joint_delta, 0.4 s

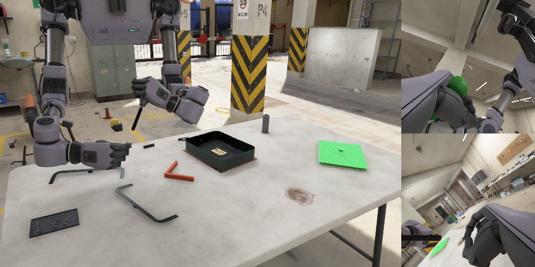R joints 26 8 62 91 -79 -12, 542 -80 281, -37 91 -20, 92 39 10, 0, tips 15 41 108, 21 50 110, 5 44 66, -12 41 58, -27 39 53. L joints 15 -5 85 118 -105 -30, 364 -17 427, -73 -69 -3, -37 43 -82, 5, tips 16 -18 127, 19 -33 116, 5 -43 77, -11 -39 75, -26 -36 72. Torso joints 628. Base. Camera 1377 -208 641, -85 37 -37, 40 91 -1

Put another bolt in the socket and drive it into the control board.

R436499527656578398500t501504498i500496498m500500500r500500500l500499501 L501500502498499499495t500494500i500502499m500501497r500499491l499499487
